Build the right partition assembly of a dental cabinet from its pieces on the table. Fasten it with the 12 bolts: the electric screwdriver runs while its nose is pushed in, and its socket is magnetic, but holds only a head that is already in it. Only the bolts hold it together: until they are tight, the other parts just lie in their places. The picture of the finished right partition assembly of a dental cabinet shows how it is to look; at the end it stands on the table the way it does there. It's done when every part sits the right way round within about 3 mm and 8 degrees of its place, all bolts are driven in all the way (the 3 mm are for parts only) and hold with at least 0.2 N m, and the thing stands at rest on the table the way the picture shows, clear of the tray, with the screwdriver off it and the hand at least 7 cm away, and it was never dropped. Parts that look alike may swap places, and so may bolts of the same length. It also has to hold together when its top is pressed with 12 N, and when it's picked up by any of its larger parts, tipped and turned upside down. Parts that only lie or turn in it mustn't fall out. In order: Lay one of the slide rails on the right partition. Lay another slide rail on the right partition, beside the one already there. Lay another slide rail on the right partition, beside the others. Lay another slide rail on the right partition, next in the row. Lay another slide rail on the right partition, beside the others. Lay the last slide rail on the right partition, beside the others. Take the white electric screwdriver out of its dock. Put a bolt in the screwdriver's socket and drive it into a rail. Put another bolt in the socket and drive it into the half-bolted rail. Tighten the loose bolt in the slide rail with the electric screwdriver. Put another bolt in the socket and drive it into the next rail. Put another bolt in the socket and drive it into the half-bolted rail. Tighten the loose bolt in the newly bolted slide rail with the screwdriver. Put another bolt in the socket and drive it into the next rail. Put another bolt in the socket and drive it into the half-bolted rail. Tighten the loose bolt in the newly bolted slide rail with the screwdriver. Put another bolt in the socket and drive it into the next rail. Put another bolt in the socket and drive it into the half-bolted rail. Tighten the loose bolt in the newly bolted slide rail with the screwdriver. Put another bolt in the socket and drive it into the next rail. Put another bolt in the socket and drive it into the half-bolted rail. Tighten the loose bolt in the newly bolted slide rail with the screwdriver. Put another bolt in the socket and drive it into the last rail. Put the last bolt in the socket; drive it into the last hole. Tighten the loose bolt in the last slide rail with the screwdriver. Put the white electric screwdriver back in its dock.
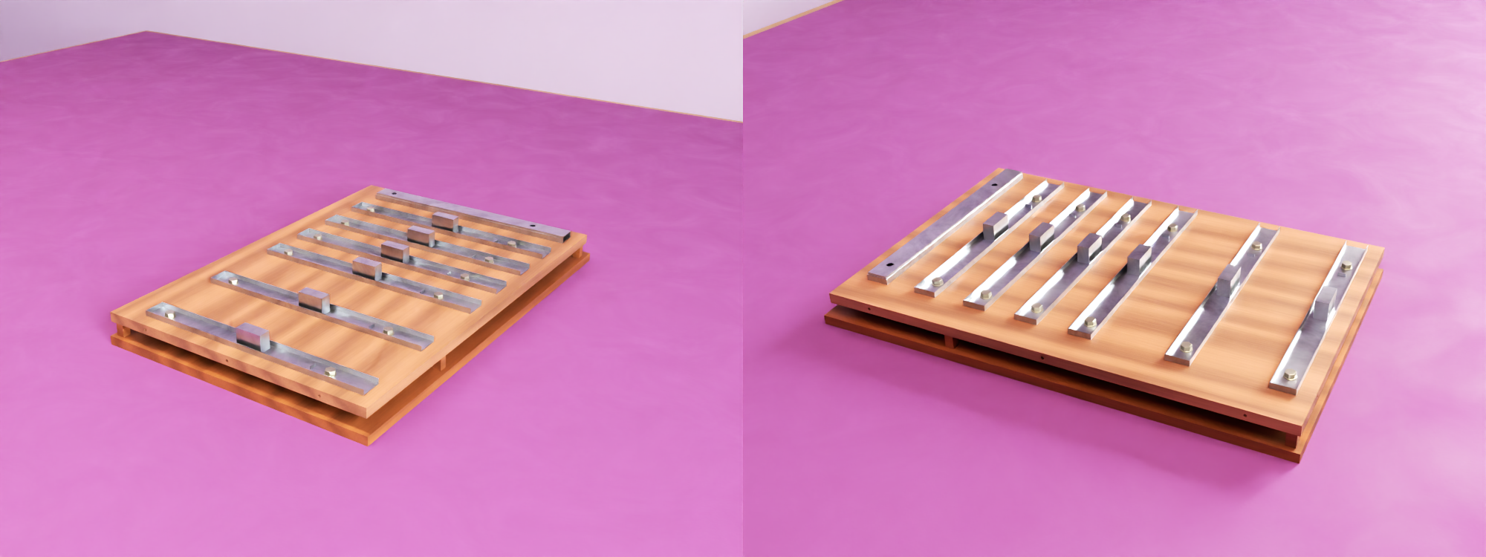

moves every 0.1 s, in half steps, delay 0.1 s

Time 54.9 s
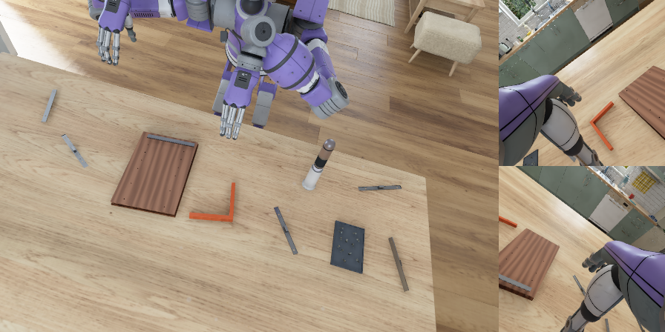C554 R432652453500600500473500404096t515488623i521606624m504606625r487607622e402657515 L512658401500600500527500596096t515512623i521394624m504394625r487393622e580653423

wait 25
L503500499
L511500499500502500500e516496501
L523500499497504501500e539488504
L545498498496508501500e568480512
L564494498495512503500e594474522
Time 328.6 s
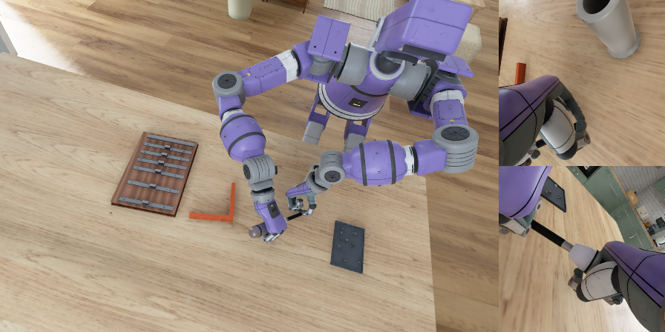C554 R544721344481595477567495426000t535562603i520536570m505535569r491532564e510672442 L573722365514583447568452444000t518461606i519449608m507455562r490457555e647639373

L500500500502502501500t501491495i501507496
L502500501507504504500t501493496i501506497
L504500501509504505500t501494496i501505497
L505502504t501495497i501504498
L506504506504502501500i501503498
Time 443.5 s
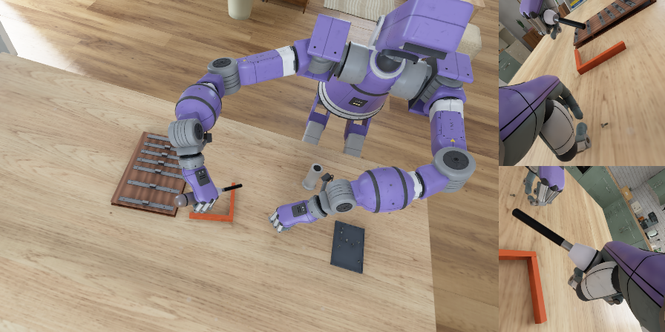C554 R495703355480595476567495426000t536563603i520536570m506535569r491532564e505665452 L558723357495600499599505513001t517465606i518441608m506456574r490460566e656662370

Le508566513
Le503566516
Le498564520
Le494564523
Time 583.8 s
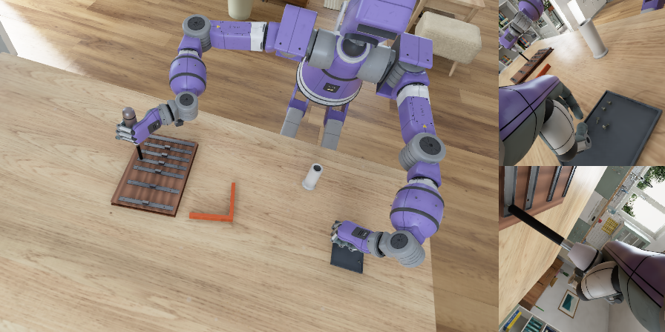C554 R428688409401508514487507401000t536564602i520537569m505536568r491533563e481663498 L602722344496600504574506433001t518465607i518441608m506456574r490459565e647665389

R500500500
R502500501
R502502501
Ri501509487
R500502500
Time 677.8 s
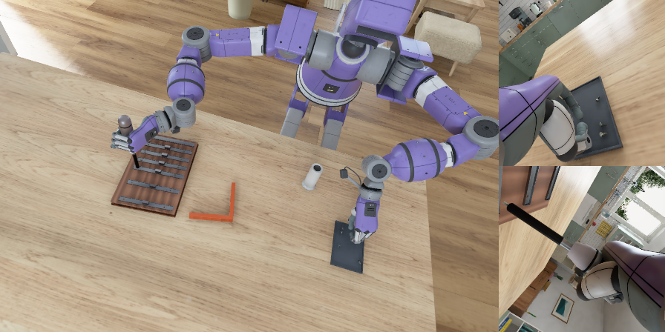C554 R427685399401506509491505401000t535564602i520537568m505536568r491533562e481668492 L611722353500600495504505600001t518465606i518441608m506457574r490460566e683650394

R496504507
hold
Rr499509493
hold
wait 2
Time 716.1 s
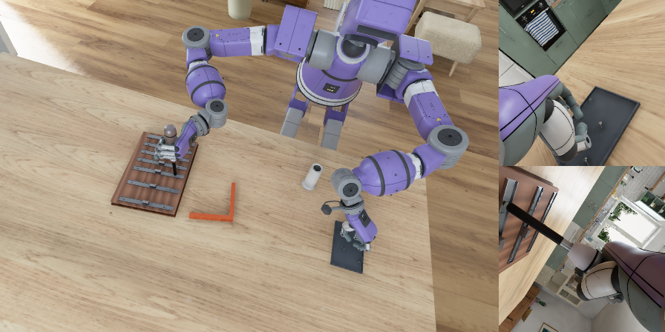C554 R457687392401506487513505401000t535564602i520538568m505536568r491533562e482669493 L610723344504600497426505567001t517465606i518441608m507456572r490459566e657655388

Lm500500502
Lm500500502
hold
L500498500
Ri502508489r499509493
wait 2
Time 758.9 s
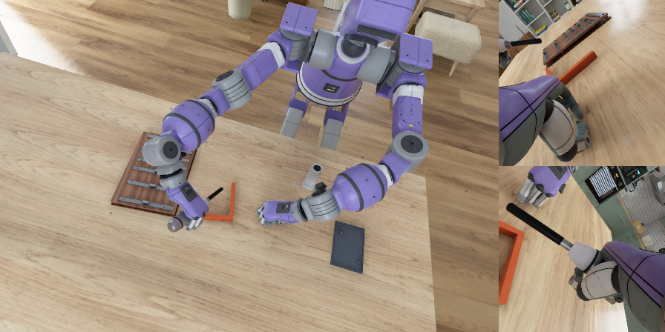C554 R490703341487593466586494449000t535564602i520538568m505537568r490533562e512658429 L549729362495600502598505479001t518465606i518441608m506457574r490460566e637666390

Ri502508489
hold
Rm500507491
Rr500508492
hold
L499502502t500500501i500501500
Lt500496500i500505500
hold
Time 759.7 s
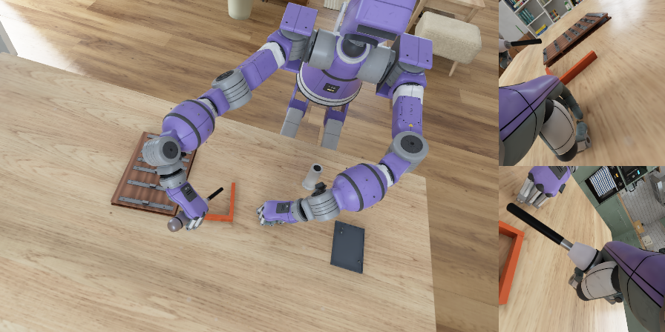C554 R490703341487593466586494449000t535564602i520538568m505536568r491533562e512658429 L549729362495600502598505479001t517465606i518441608m506457574r490460566e637666390

Rm501507492
Li501505500
Rr499509493 Lt500498500
Lt500497500
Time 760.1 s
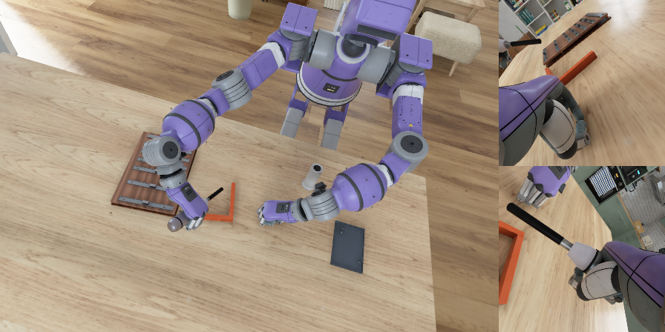C554 R490703341487593466586494449000t535564602i520538568m506536568r491533562e512658429 L549729363495600502598505479000t518461606i519447608m506457574r490460566e636666390

L500498500t500501500i499500500
Ri501508489m500507492 L502494501t500499498i500502498m500500499r500500499
L502488501t501497497i501504497m500500497r500500497
Rm499507492 L501484498
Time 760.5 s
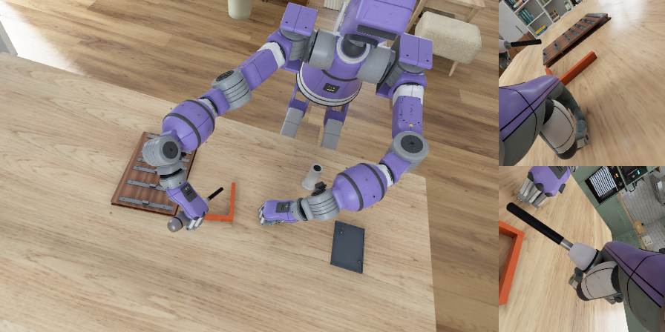C554 R490703341487593466586494449000t535564602i520538568m506536568r491533562e512658429 L550728363495600502598505479000t518461606i519448607m506457573r490460565e637666390

L500486500m500500497r500500497
Lm500500497r500500497
Lm500500497
Lm500500497r500500497
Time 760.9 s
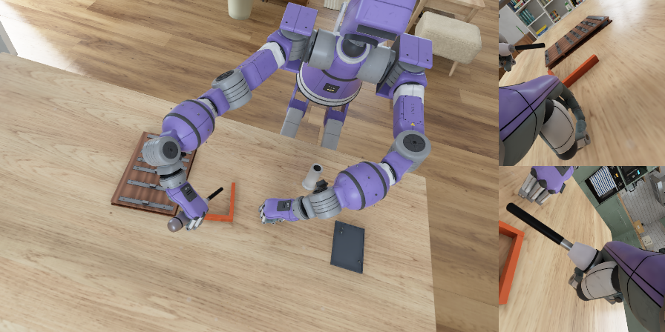C554 R490703341487593466586494449000t535564602i520538568m505536568r491533562e512658429 L549726363495600502598505479000t518461606i520448607m506457569r490460562e637665390

Lm500500497r500499497
Lm500500497
Ri500508489 Lm500500497r500499497
Lm500500497
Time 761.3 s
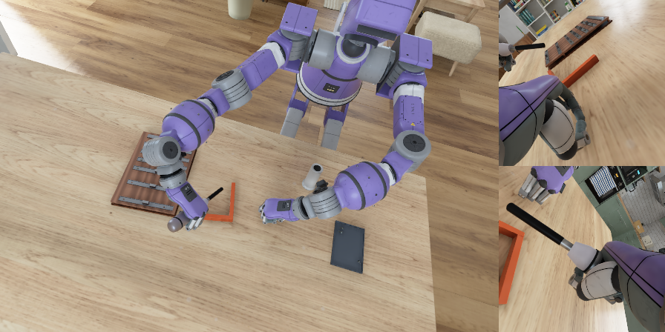C554 R490703341487593466586494449000t535564602i520538568m505536568r491533562e512658429 L549726363495600502598505479000t518461606i520448607m506457566r490459559e637665390

L500500500m500499498r500499498
hold
Lt500496498m500499499r500499499
Ri501508489 Lm500499499r500499499
Rm501507491 Lr500499499
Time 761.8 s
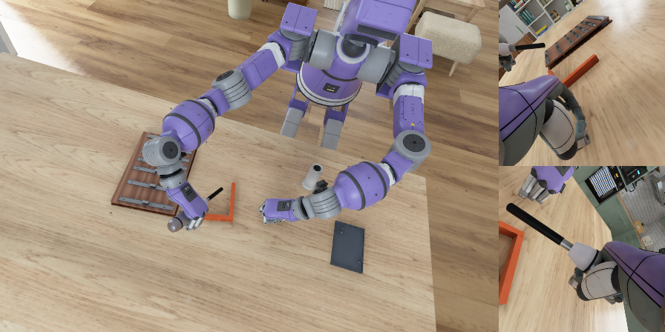C554 R490703341487593466586494449000t535564602i519538568m505536568r491533562e512658429 L549726362495600502598505479000t518461606i520448607m506455563r490458556e637665390

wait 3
Ri502508489
hold
Rr499508492
Rm500507492
hold
hold
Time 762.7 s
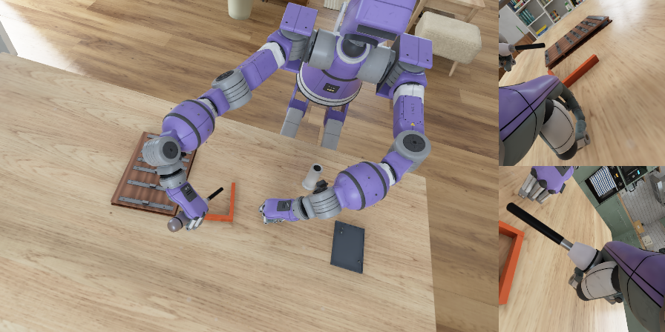C554 R490703341487593466586494449000t535564602i520538568m505536568r491533562e512658429 L549726362495600502598505479000t518461606i520448607m506455562r490457555e637665390

Rm499507492
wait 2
Ri501508489
R504498499 L502498501t501496498
R511500499 L502492501
R525506495 L505484504496504501500
R543514491r500509493 L508476507489510503500
R564518485 L519472513484518505500
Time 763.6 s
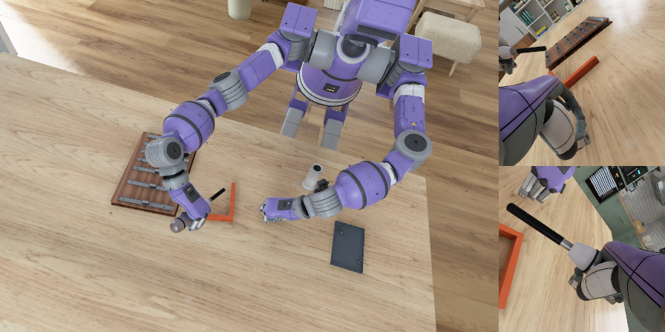C554 R493704341486593466586494449000t535564602i520538568m505536568r491533562e508665432 L550724363494600499597505477000t518461606i520448607m506455562r490457555e640663389

R580524480m500507492 L528474518476524509500
R587526478 L534484518471530511500
R592528476 L538494519468534515500e566496499
R593524474 L535506516472532516500
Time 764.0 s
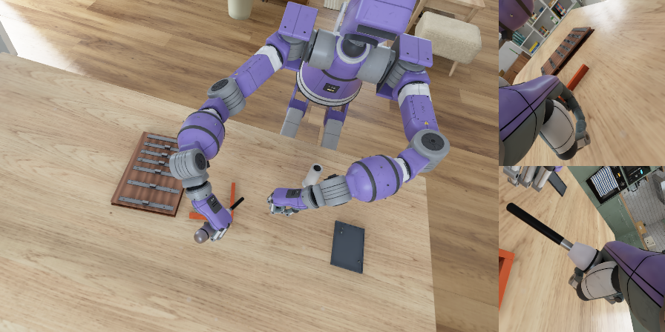C554 R513711335486593466586494449000t535564602i520538568m505536568r491533562e510673433 L557719366483596479589506455000t518461606i520448607m506455562r490457555e653661388

R593524474 L525514506477526513500
R590526477 L513520498482520509500
R579524484i500508489 L503516492490512505500
R561524495e512514496 L496512488
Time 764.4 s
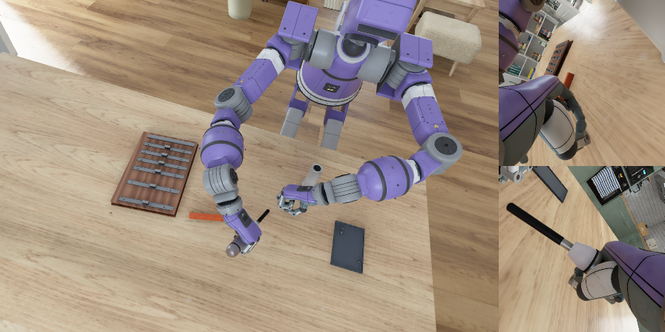C554 R530716331486593467586494449000t535564602i520538568m505536568r491533562e517678429 L560722366473592470581505442000t518461606i520448607m506455562r490457555e658665389

R539522502r499508492 L494506492
R521516507m501507492 L495504496
R510510508
R504504506
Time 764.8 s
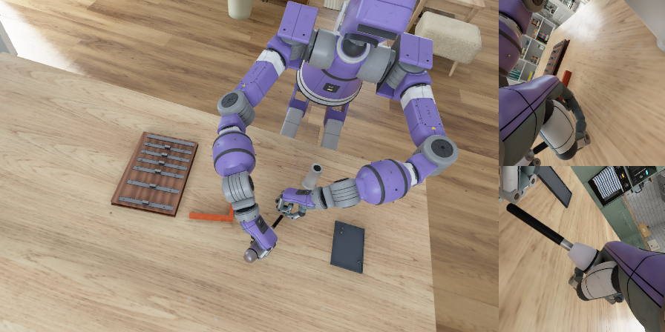C554 R537720331486593466586494449000t535564602i519538568m506536568r491533562e517680430 L559724365472591470581505441000t518461606i520448607m506455562r490457555e657666389

Ri501508489 L500496500
Rr499509493
Rm500507492
hold
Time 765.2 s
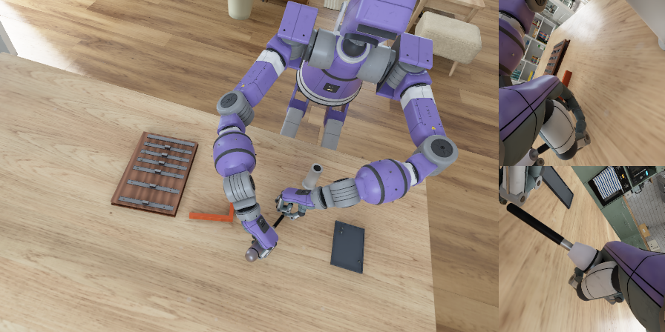C554 R538721332486593466586494449000t535564602i520538568m506536568r491533562e516680431 L559723365473591470581505441000t518461606i520448607m506455562r490457555e657666389

hold
Ri502508489
hold
hold
Rm499507492
hold
hold
hold
hold
Ri501508489
hold
Rm500507492
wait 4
L502500501501506517500t501493496i500506496m500500501r500500501
L504502501501514542500t502490495i501509495
L505504497501516561500t502490494
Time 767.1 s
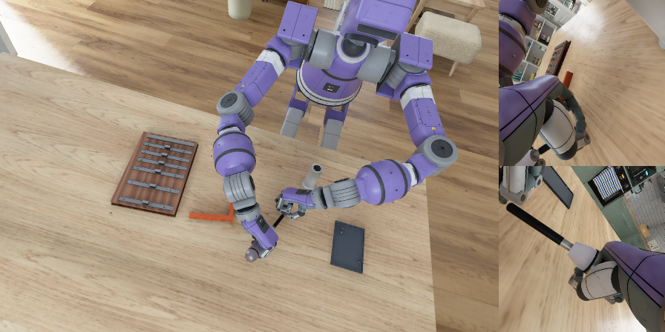C554 R537721332487593466586494449000t535564602i520538568m505536568r491533562e516680431 L558723365463589471578512438000t518461606i519448607m506455563r490457556e661673391

Rm501507492 L503504492503514568500e527618545
L501502492505510554500t501489494m500500499r500500499
L501498492505506531500i501509494
R500496500i500508489 L497496495502502513500
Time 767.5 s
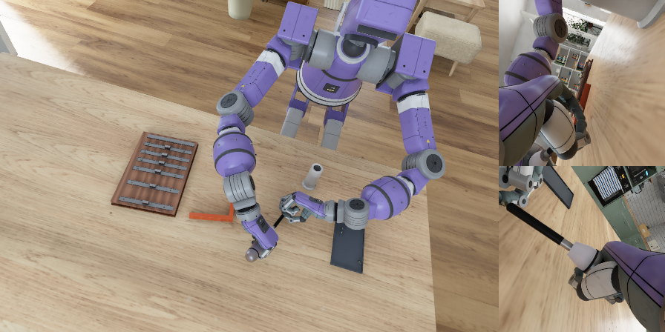C554 R538721332487593466586494449000t535564602i520538568m506536568r491533562e516681431 L557722364428566479560544433000t518460606i520448608m506455563r490457556e664691398

L497498497
L499500497503502499500
Rm500507492 L499500496504502495500
L499500497509506490500
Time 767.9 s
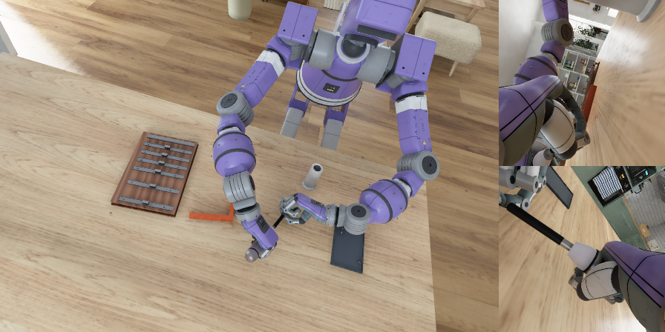C554 R538721332487593466586494449000t535564602i520538568m506537568r491533562e516681430 L557722363427565481558545433000t518460606i519448608m506455562r490457555e662691398

Ri501508489 L499498497516510484500
Rr499508492 L497498497520512479500
Rm499507491 L497498495520514477500
L499496496520514477500
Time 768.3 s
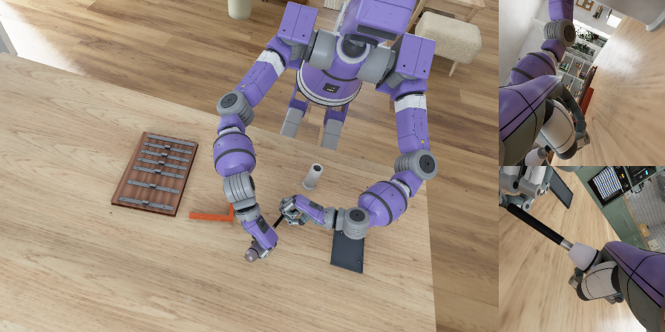C554 R538721332487593466586494449000t535564602i520538568m506536568r490533562e516681430 L557722363434575494559546434000t518460606i519448608m506455562r490457555e654686394

L499494497520512479500
L499494497515508480500
Ri502508489 L499494497508504477500
Rr500509493 L497496497493492464500t502490494i502509495e494454485
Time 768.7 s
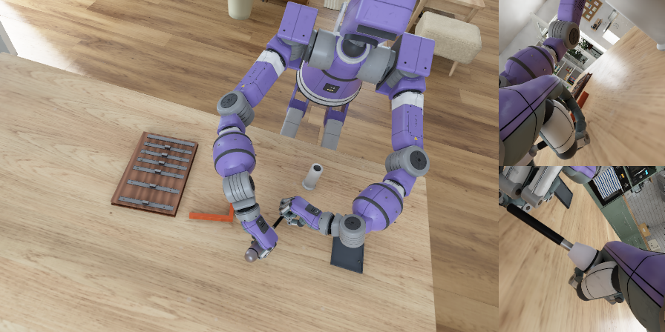C554 R537721331487593467586494449000t535564602i520538568m505536567r490533562e517680430 L557722364448585509562544435000t518460606i519448608m506455562r490457555e645680392

Rm500507492 L492496499473478449500
L491496501457468438500m500500501
L491498503451464431500i502508495r500500501e482384484
Rm501507492 L492500506450464433500i502509494
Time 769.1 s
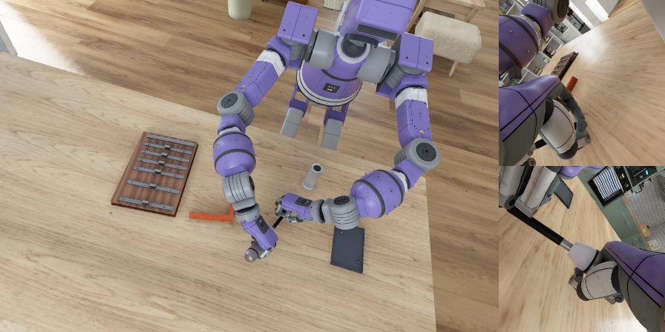C554 R538721332487593466586494449000t535564602i520538568m505536568r491533562e516681430 L558723363484597483581503442000t519461606i519449608m506455563r490457555e645662388

L492504504450464433500
L496502501459468446500t500489493e401422526
L499500497476482471500r500500499
L501500498
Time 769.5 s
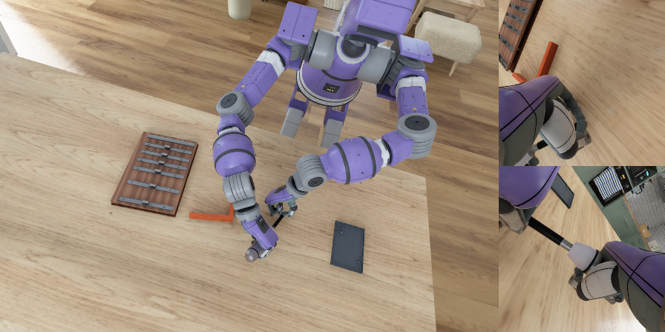C554 R537721332486593466586494450000t535564602i520538568m506536568r491533562e517680431 L558722362531584456583454469000t519460606i519449608m506455563r490457556e629646392

hold
L500498500
Ri501508489m500507492
L500498500501502503500t500492495i501507496m500500499
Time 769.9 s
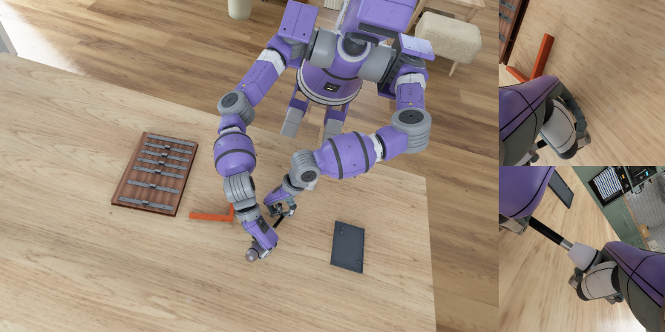C554 R538721331486593466586494449000t535564602i520538568m506536568r491533562e517680431 L558723362532583455582452470000t519460606i519449608m506455563r490457555e629646392

L502500501504504506500t500493496i501505497
Rm499507492r499509493 L503500503506504508500t500494496i501504497
L503502505t500495497i501504498
L504506508503502503500i501503498
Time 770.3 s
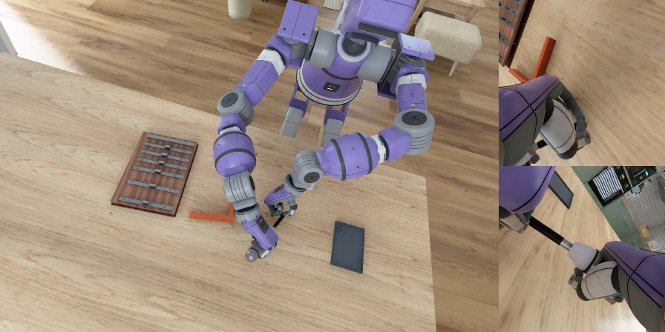C554 R538721332487593466586494449000t535564602i520538568m505536568r491533562e517680431 L559722362528586456584456467000t519460606i519448608m506455562r490457555e632647391

L507508511504504506500t499497498i500502499m500500501r500500501
L510508514511510518500t500497498m500500502r500500502
L513506513521522539500t500498499i500503498m500501503r500501502
L515504511525532557500r500501502
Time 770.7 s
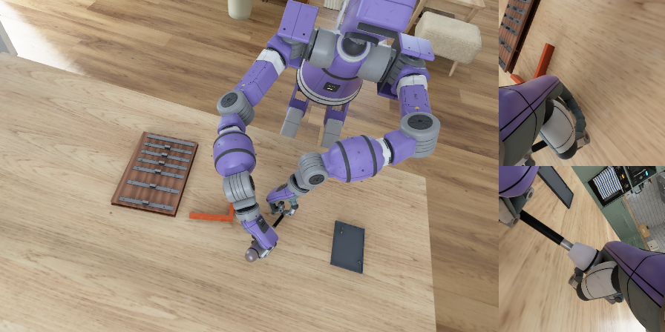C554 R538721332487593466586494449000t535564602i520538568m505536568r491533562e517680431 L559724365516590460585467460000t518460605i519448608m506455563r490457557e642651389

Rm500507492 L516504508526536569500
Ri500508489 L514504502520528561500m500500501r500500501e584602513
L509504497512514535500
hold
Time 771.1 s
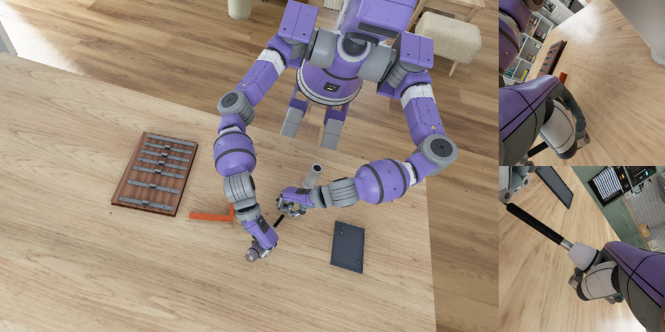C554 R538721332486593466586494449000t535564602i520538568m505537568r491533562e517680431 L561725367469592477579511439000t518460606i519449608m506456565r490458558e659670390

Rr499508492 Lm500500501
L499500502500500500500
Ri501508489
Rm501507492
hold
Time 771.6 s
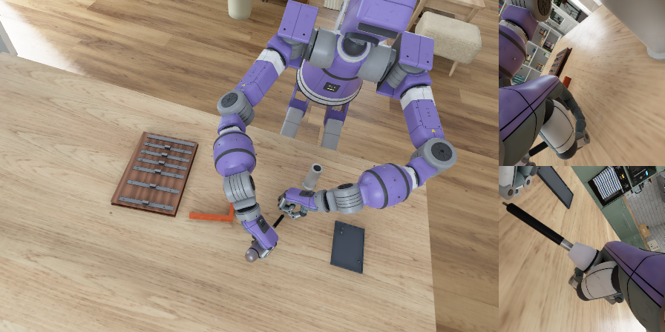C554 R538721332487593466586494449000t535564602i520538568m506536568r491533562e517680431 L561725367467592478578513439000t518460606i519449608m506456566r490458558e659670390

hold
hold
hold
Ri502508489
Rm500507492
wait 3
Rr499509493
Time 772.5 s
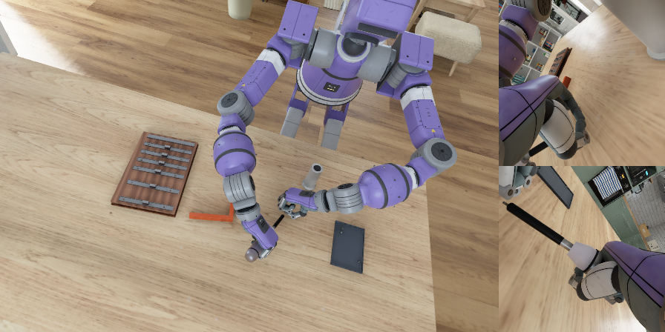C554 R538721332487593466586494449000t535564602i520538568m505536568r491533562e517680431 L561725367467592478578513439000t518460606i519449608m506456566r490458558e659670390

hold
Rm499507492
hold
Ri501508489
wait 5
Rm500507491
hold
hold
hold
hold
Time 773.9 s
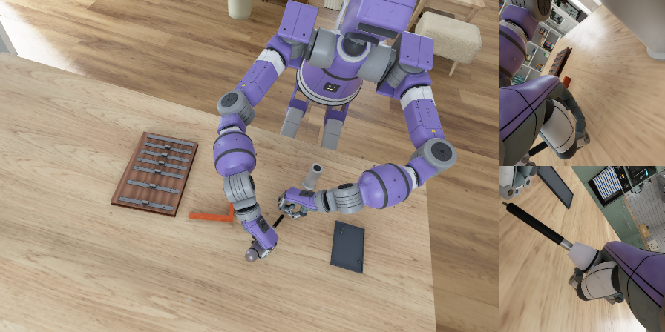C554 R538721332487593466586494449000t535564602i520538568m505536568r490533562e517680431 L561725367467592478578513439000t518460606i519449608m506456566r490458558e659670390

hold
Ri500509489
Rm501507492
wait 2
Ri501508489
hold
Rr500508492 L503498499501498496500
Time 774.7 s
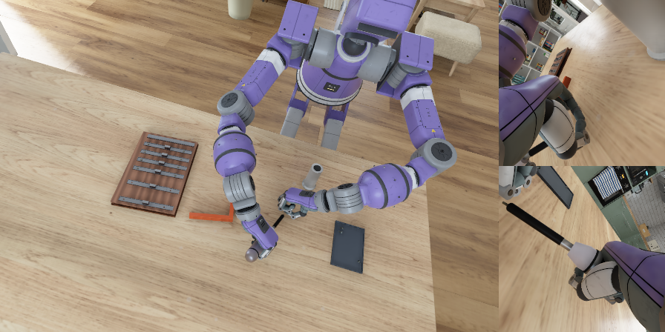C554 R538721332487593466586494449000t535564602i520538568m506536568r490533562e517680431 L561725367468592478578513439000t518460606i519449608m506456566r490458558e659670390

R497496497 L505492497503496491500
R492492493 L510480495506488487500i500502499m500500501r500500501
R484484492497502501500i502508489m500507492 L522468490507474485500t500501500i500498499m500500502r500501504
R469474498494506504500 L536460487505462485500t500504501i499494500m500502504r500502506e529434495
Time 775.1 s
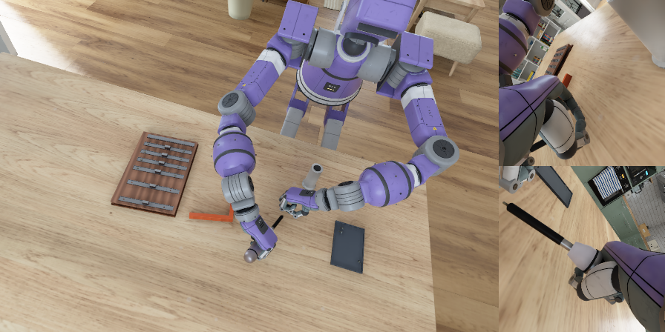C554 R536720330486593466586494449000t535564602i520538568m506536568r491533562e517679430 L564721366478595479585508448000t518460605i519448607m506456567r490458560e660664389

R453462508491510508500 L543458485506452483500t500505501i499493500m500500507r500502507
R441454519488514511500 L546466482506446483500
R435448525485516514500m499507492 L549480480505444485500
R429448531482518515500 L551490481506444489500e522438509
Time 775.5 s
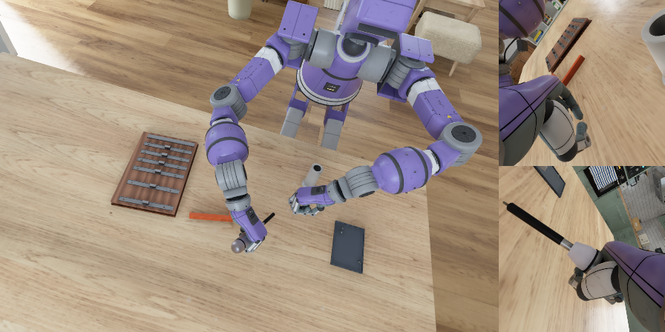C554 R523711333475588459581496441000t535564602i520538568m506536568r491533562e507678437 L574715362498597477599498483000t518464606i518441608m506457573r490460566e666649389

R427452537482520517500 L551494481504444493500m500500501
R422456539481522519500r499509493 L553496480503444497500
R420468543483522520500i501508489 L555504480504444499500
R425464543482522522500 L551500479504446506500
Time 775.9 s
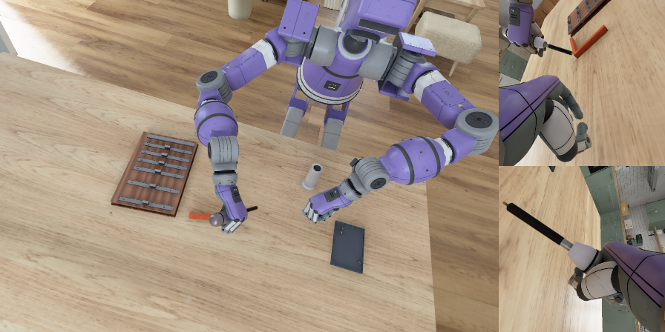C554 R506701341457577453571497430000t535564602i520538568m505536568r491533562e496676451 L586714358509598482597495524001t518465606i518441608m506457574r490460566e672641392

R427464541484522524500 L551500481505448510500e540498513
R426466545484524524500 L554502482506448513500
R427470548485524527500 L557504481506446515500
R428468552484526529500 L557508481506446515500
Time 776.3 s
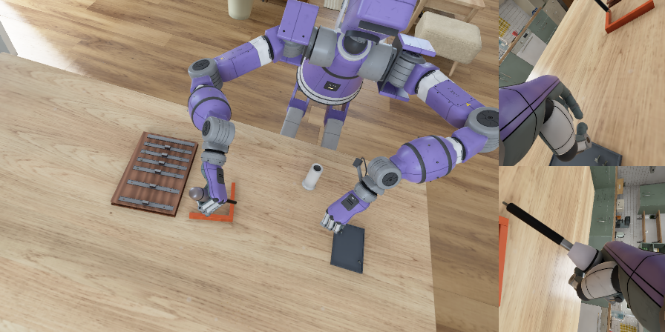C554 R488693352433558454557500418000t535564602i520538568m505536568r491533562e490675463 L599715353505599490577503563001t518465606i518441608m506457574r490460566e682642395

R431470551486526529500 L556520483506448513500
R430470553487528532500i500508489m500507492 L550526483506452513500e532524513
R432470553489530534500 L543530485505460510500
R432476553490532537500e489498532 L533526490504470508500
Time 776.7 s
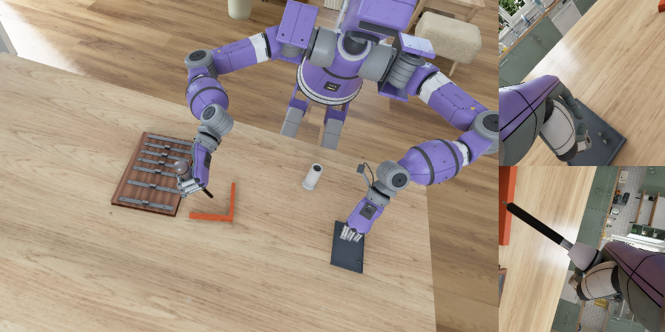C554 R472686364413535465538503408000t535564602i520538568m505537568r491533562e486676473 L609721350499600495552505585001t518465606i518441608m506457574r490460566e689648398

R435484550491532539500 L519516494503480505500
R443494544494530538500 L509510497501490503500
R453502535496526530500
R464506526497520522500m501507492
